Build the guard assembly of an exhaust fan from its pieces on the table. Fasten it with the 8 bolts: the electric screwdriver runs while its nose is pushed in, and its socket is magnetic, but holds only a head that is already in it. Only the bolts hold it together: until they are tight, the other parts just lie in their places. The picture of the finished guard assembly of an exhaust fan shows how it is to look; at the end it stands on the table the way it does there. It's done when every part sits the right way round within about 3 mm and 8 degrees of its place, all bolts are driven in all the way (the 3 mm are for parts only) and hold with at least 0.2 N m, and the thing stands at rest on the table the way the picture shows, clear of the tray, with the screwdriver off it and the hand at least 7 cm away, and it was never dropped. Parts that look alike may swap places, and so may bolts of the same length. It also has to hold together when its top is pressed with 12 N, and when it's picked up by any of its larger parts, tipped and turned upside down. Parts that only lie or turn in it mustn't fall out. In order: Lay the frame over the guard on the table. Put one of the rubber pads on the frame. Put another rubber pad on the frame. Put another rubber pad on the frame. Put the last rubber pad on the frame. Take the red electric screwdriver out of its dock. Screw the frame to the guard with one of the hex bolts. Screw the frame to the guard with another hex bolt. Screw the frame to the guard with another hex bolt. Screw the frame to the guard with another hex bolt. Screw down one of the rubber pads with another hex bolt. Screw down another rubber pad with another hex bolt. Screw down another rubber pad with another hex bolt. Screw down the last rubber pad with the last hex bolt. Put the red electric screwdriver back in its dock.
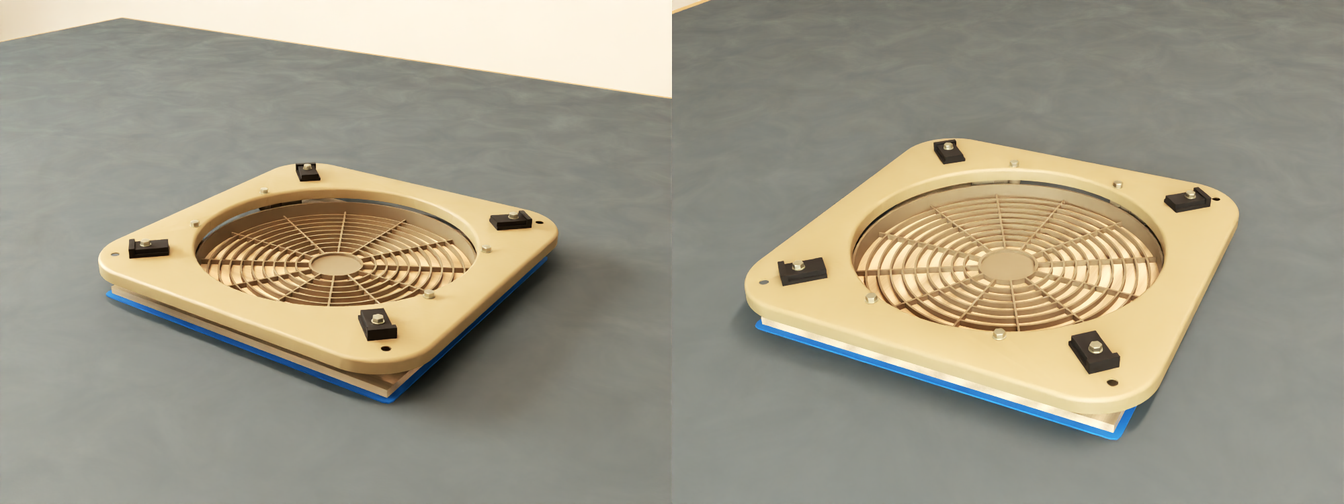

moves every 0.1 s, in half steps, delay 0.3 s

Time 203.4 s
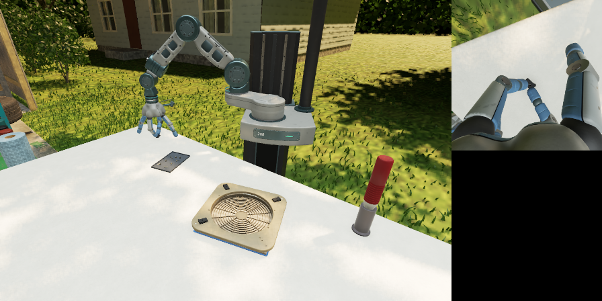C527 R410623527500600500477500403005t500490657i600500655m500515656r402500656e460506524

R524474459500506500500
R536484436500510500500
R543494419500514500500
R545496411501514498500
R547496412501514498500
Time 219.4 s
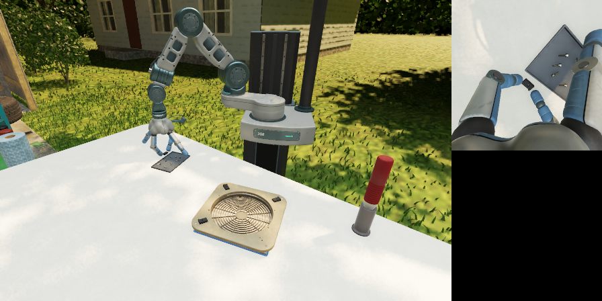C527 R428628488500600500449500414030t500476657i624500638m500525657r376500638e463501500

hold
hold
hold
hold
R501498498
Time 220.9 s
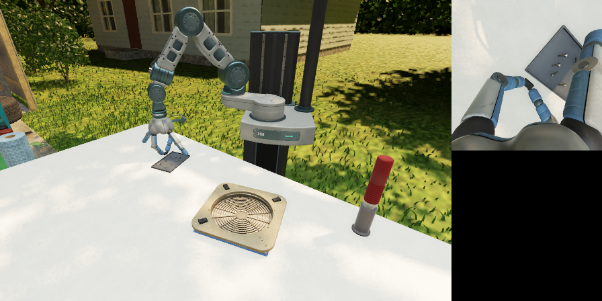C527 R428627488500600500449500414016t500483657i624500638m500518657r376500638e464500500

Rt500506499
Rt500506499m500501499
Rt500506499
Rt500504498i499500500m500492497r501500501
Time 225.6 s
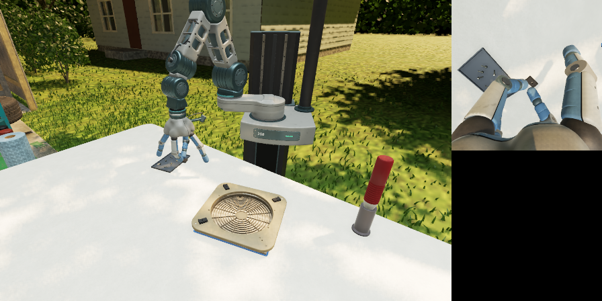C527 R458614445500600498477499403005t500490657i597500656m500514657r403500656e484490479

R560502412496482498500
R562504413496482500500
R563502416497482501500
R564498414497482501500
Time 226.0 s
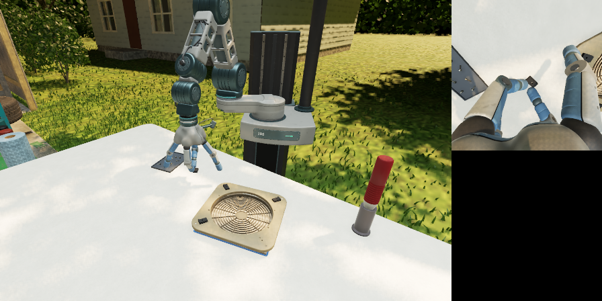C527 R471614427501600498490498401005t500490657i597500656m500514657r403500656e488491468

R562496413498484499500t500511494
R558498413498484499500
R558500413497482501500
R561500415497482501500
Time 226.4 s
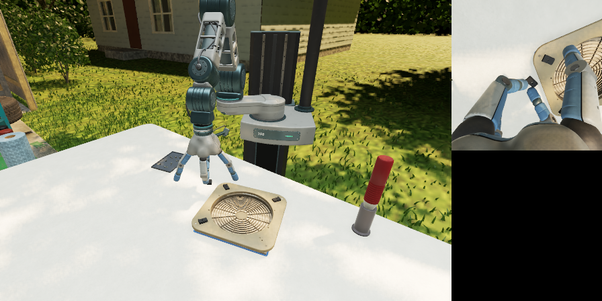C527 R482614412501600496501496400005t500490657i597500656m500514657r403500656e492492459

R565498417497482501500
R560496412498482499500
R558498413498484499500
R558500413497484501500e531528446
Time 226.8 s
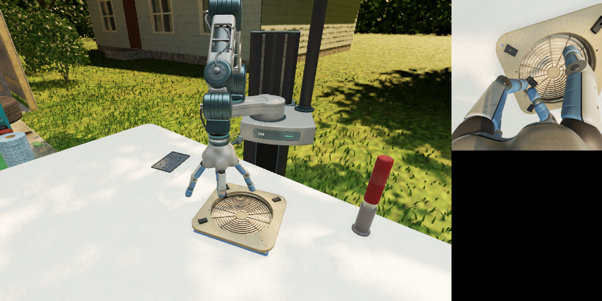C527 R495614394501600495513495401005t500490657i597500656m500514657r403500656e498495446

R558502416497482501500
R560500416497482501500
R556500421497484501500
R548502435497488501500
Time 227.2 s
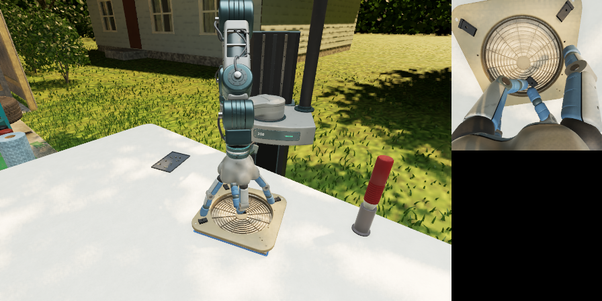C527 R508614376502600495525495403005t500490657i597500656m500514657r403500656e505500434

R536506453497490501500
R522512471
R513514484498496499500
R503512495
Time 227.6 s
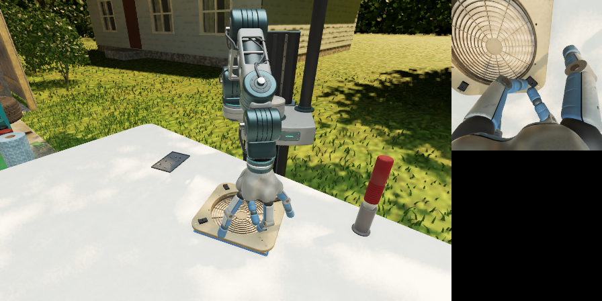C527 R519614361502600494535494407005t500490657i597500656m500514657r403500656e512505423

R500510500
R499508502
R499506502
hold
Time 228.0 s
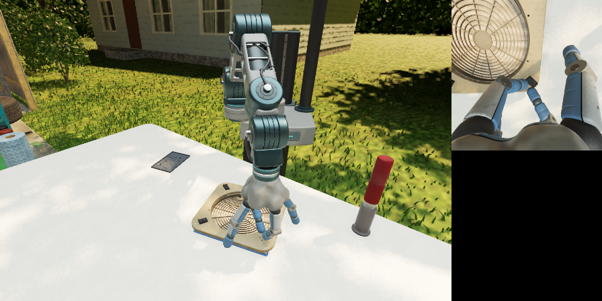C527 R521617358503600494538493408005t500490657i597500656m500514657r403500656e514508419

hold
hold
hold
hold
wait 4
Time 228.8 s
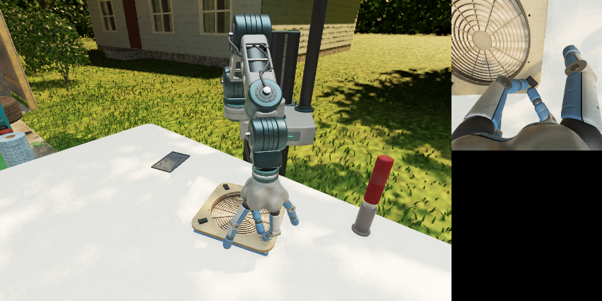C527 R521618358503600493538493408005t500490657i597500656m500514657r403500656e514509419

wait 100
R491500500
R485500499
R485500499
R489502499
R494502499499498502500
hold
hold
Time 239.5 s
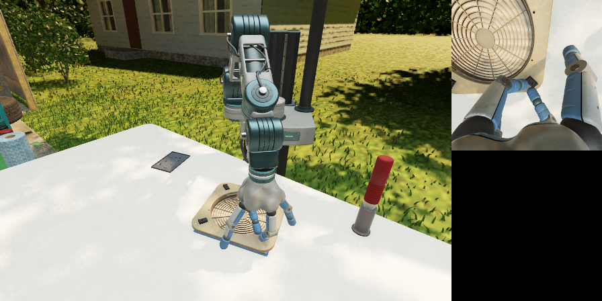C527 R518618358503600493538493408005t500490657i597500656m500514657r403500656e512509419

hold
hold
hold
hold
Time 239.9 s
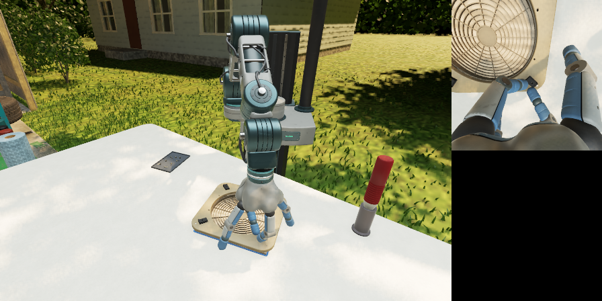C527 R518618358502600493538493408005t500490657i597500656m500514657r403500656e512509419

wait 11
R498500499501500498500
R498504499
R498506499
R500506500
R500504500
hold
hold
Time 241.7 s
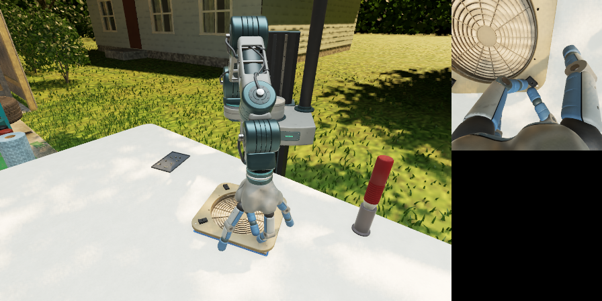C527 R517619358503600494538493408005t500490657i597500656m500514657r403500656e512510419

R499502502
hold
R500500500
hold
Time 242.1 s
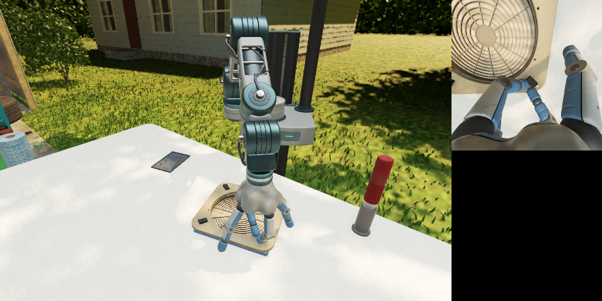C527 R517620358503600494538493408005t500490657i597500656m500514657r403500656e512510418

R498500499
R497500501
R499500502
R500500500
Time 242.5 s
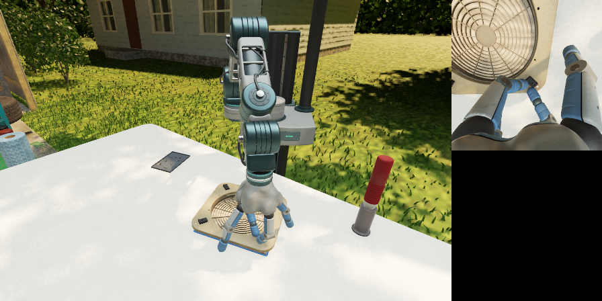C527 R517620358503600494538493408005t500491657i597500656m500514657r403500656e512510418

R499500497
R499500497502500501500
R501500498505500503500
hold
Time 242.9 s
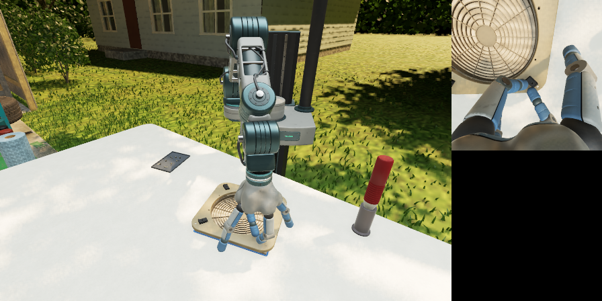C527 R517620358503600494538493408005t500491657i597500656m500514657r403500656e512510418

hold
hold
hold
hold
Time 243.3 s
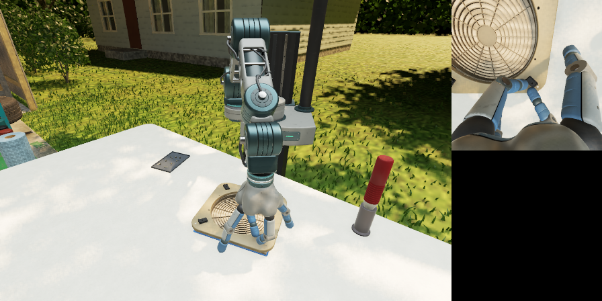C527 R517620357502600496538496408005t500491657i597500656m500514657r403500656e513510417

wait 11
Rt500508495i505500497m500486492r495500497
Rt500501498i515500491m500494497r485500491
Rt500495500i522500486m500501500r475500484
Rt500494501m500502501r480500487
Rt500494502i512500491r486500489
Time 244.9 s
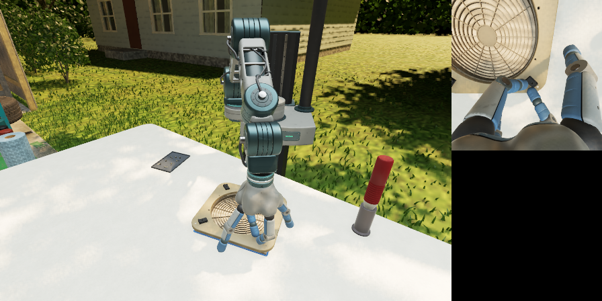C527 R517620357502600496538496408005t500490656i602500654m500514657r398500654e513510417

Rt500497501i508500493r493500494
R502498501i506500495
Ri504500497
R500496500
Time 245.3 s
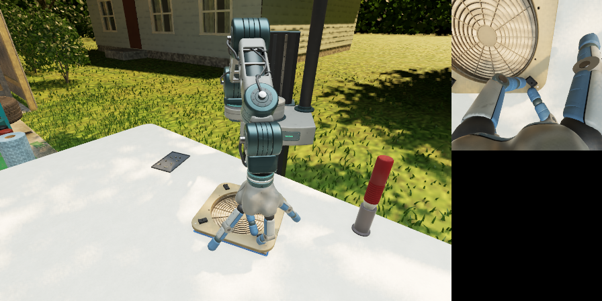C527 R517620357502600496538496408013t500484658i620500641m500515657r378500640e513510417

R500492500t500497500m500504500
R501490498t500491500m500509500
R502492501t500492500
R500494500
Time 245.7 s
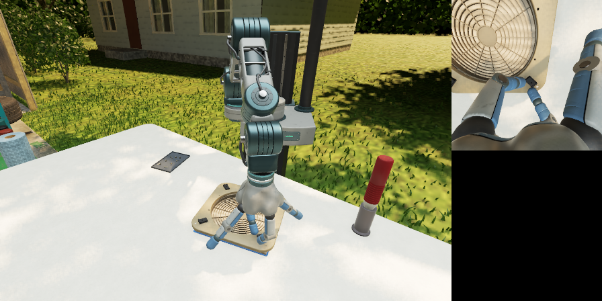C527 R517619357502600496538496408013t500484657i624500638m500516658r375500638e513510417

hold
R498496499
hold
hold
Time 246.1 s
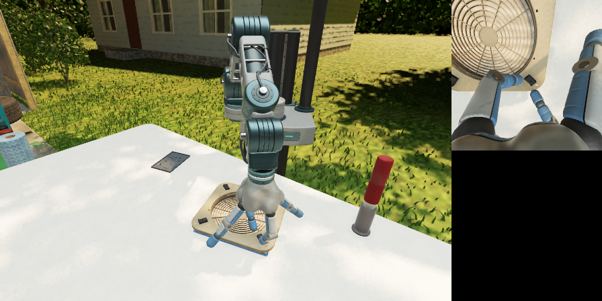C527 R517618358502600496538496408029t500476657i624500638m500524658r375500638e513509418

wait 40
R504502500504502500500
R512502502508504502500
R513508500508504502500
R507514499
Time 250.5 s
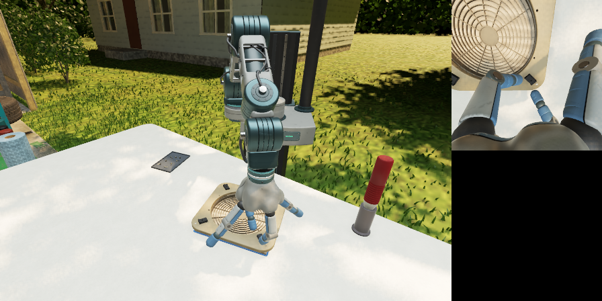C527 R517617357502600496538496408030t500476658i624500638m500524658r375500638e513509418

R499514502502500501500
hold
R502500501
hold
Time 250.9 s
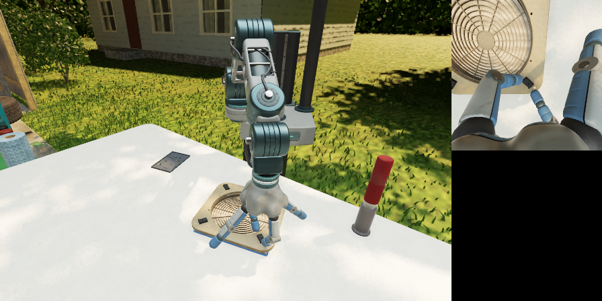C527 R519620358500600501536500407030t500476658i624500638m500524658r375500638e515511415

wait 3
R500502500
R500504500
R500506500
R500506500
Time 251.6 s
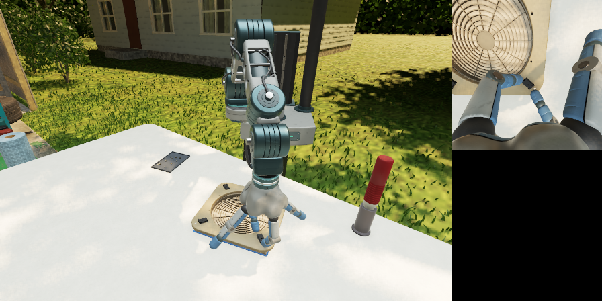C527 R519620358500600501537500407030t500476658i624500638m500524658r375500638e515511415

R501508498
R501508498
R500500500
hold
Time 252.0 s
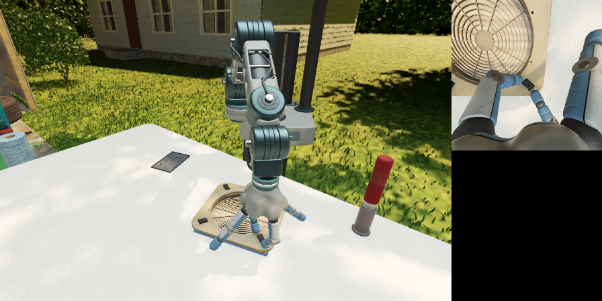C527 R519621358500600501537500407030t500476657i624500638m500524657r375500638e515512415

hold
hold
Rm500501500
hold
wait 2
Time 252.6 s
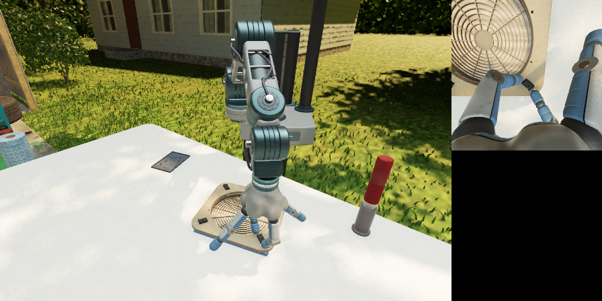C527 R519621358500600501537500407030t500476657i624500638m500524657r375500638e515512415

hold
R502498501
R502496501t500505500m500496500
hold
Rt500505500
Rt500505500m500495500
Rt500505500
Rt500505500m500496500
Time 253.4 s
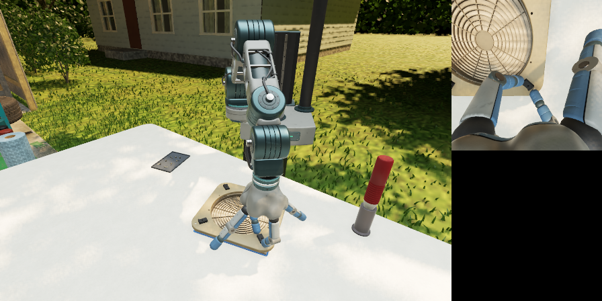C527 R519620358500600501537500407022t500480657i624500638m500521657r375500638e515511415

Rt500501499m500499499
Rt500505497i498500501m500492496r502500502
Rt500504497i497500503r504500503
Rt500505498i495500504m500492497r505500504
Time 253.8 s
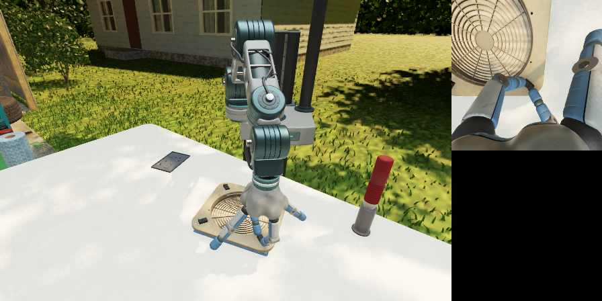C527 R519620358500600501537500407016t500484658i624500638m500519658r375500638e515511415

R500500500i493500505m500494498r505500504
Rt500503499i493500505m500495498r507500505
Ri493500505m500494497r506500505
Rt500504498m500493496r507500505
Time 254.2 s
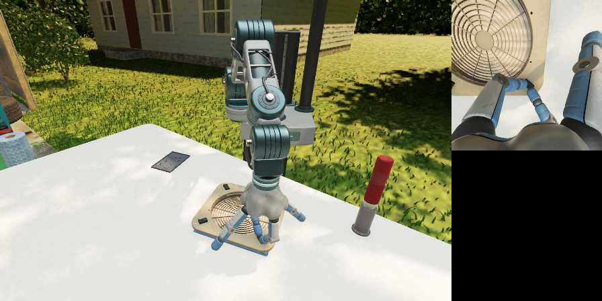C527 R520620358500600500537500407006t500488655i619500642m500513655r380500641e515511415

Rt500505497i496500503m500491495r506500504
Ri495500504m500490495r507500505
Rt500506497i494500504m500489494r507500504
Rt500507496i493500504m500488493r506500504
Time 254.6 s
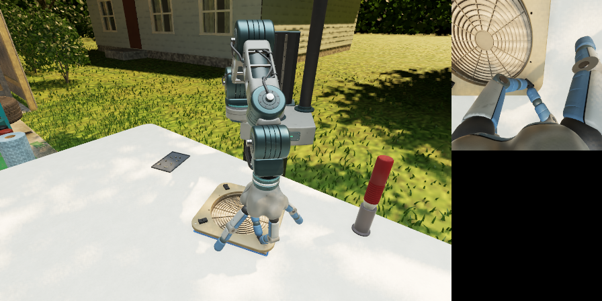C527 R520620358500600500537500407006t500488655i613500647m500513655r387500647e515511415

Rt500508496i493500504m500487493r507500504
R500496500i493500504r506500504
R499490502i494500503r507500504
R500486500i494500503
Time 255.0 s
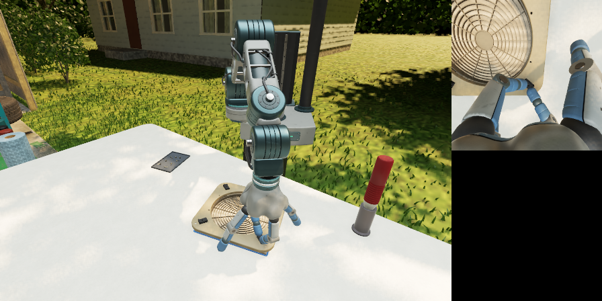C527 R520620358500600500537500407006t500488655i606500651m500513655r395500652e515511415

R498486499
R499488497i497500502r502500501
R500488500
hold
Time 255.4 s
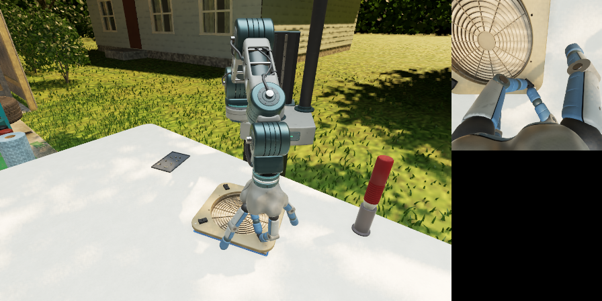C527 R519618358500600501537500407006t500488655i599500655m500513655r401500655e515510416

Rr501500500
hold
hold
hold
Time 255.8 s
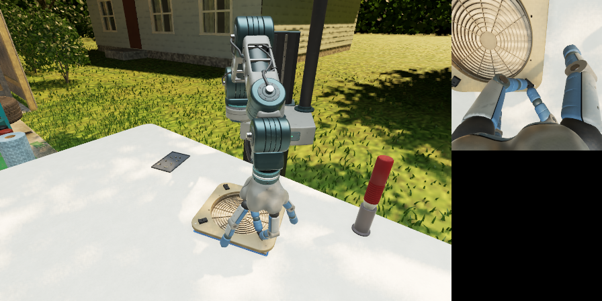C527 R519617358500600501537500407006t500488655i598500656m500513655r403500656e515509416

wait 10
R500502500496500498500
R501508503492500498500
R501510503492500498500
R501508503493500496500
hold
R501502503496500498500
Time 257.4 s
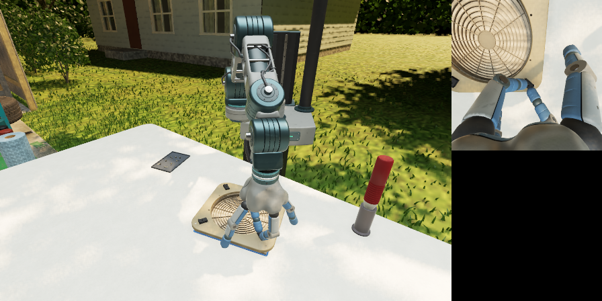C527 R519617358501600498537498407006t500488655i598500656m500513655r403500656e514509417

hold
hold
R498500499
hold
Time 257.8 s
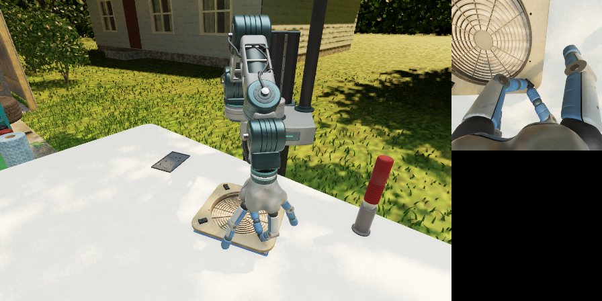C527 R520619358503600494537493407006t500488655i598500656m500513655r403500656e513509419

hold
hold
hold
hold
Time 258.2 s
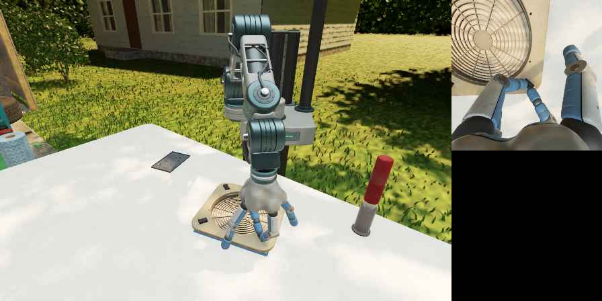C527 R520619358503600494537493407006t500488655i598500656m500513655r403500656e513509418

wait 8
R498504499
hold
R499506497
R501504498
R501506498
hold
R499502502
